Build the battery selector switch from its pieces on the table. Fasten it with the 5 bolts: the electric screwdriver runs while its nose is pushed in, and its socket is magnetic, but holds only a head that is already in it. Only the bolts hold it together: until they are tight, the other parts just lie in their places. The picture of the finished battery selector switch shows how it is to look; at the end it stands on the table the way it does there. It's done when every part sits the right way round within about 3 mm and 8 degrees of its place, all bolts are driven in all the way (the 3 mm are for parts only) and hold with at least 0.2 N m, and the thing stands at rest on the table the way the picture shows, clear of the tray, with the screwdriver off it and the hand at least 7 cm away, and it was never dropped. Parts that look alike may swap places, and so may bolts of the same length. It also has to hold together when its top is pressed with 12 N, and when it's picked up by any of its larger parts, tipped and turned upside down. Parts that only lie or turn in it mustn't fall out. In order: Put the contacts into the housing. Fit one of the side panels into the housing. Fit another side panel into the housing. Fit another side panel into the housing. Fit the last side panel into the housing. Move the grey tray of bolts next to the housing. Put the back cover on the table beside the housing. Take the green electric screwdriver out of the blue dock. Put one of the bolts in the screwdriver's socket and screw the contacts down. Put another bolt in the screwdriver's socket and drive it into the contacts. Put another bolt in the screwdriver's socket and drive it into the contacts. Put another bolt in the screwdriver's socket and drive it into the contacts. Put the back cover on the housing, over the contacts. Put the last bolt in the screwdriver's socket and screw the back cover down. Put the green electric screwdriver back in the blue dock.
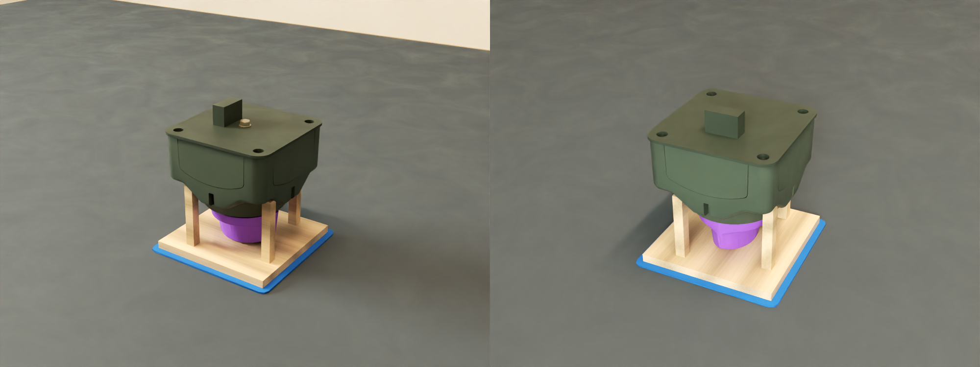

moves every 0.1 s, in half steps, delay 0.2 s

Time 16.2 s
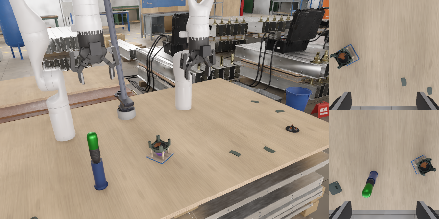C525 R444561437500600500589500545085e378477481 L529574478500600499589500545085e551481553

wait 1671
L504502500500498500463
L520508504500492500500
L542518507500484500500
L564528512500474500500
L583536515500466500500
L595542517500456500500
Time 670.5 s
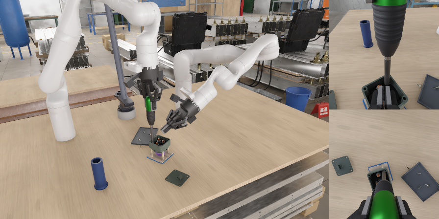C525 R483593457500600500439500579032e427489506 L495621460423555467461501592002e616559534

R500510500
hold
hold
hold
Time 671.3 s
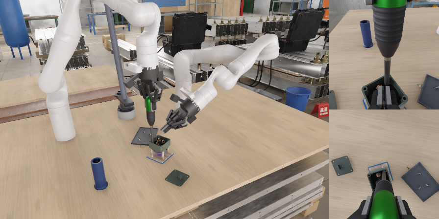C525 R483593457500600500439500579032e427489506 L495621460423555467461501592002e616559534

R499510502
L495506497
L489512494
L483520493
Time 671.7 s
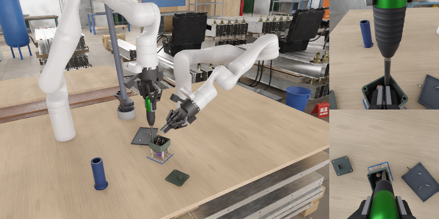C525 R483593457500600500439500579032e427489507 L495621460423554467461501592002e616559534

L484524491
L487524495
R500510500 L493518496
L496514498
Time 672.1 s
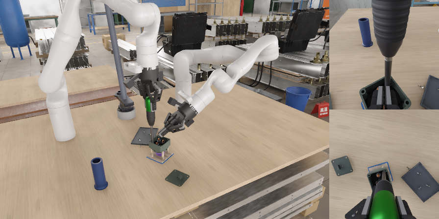C525 R483594457500600500439500579032e427489507 L492625459423555467461501592002e614560530

R499510502 L496510498
L500508500
L502508501
R500510500
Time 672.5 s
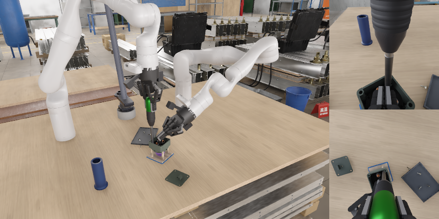C525 R483594457500600500439500579032e427489506 L491628458423554467461501592002e613561528

L502506501
hold
hold
L502506501503500499500
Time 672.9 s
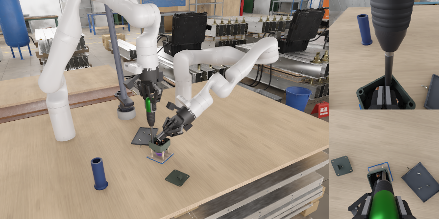C525 R483594457500600500438500579032e428489506 L491629458423554467461501592002e614561528

hold
hold
hold
hold
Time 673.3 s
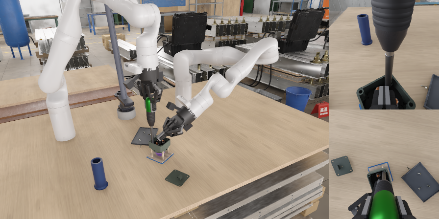C525 R483594457500600500439500579032e428489506 L491629458423554467461500592000e614562528

hold
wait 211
R499508502
R499504502
R500498500
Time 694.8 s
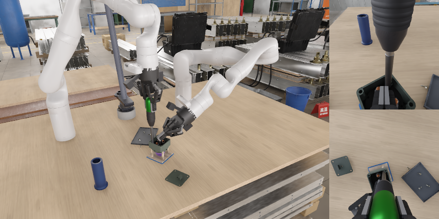C525 R483594457500600500439500579032e428489506 L491629458422554467461500592000e614562528

R500492500
R500484500
R497472501
R500456500 L502504501501500498504
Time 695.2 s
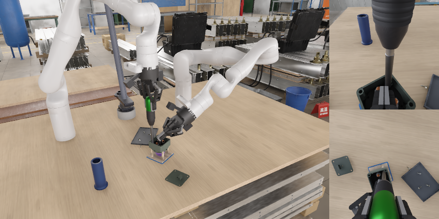C525 R483593457500600500439500579032e427489506 L491629458422554467461500592000e614562528

R498456499 L502502501
R494458494501494498500 L504496502
R481464490501486494500 L505490503
R467474485501476489500 L508480502
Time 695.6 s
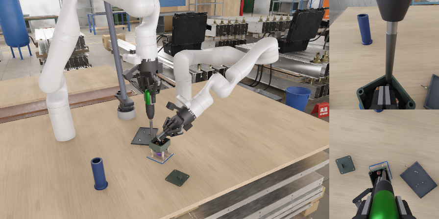C525 R483585457500600500439500579032e425487506 L491629458423554467461500592012e614561528

R458482482501470485500 L509470505
R454490480501466482500 L503468511495504493500
R455492478501466482500 L493472521488514480500
R459494483498466483500 L478482529482524465500
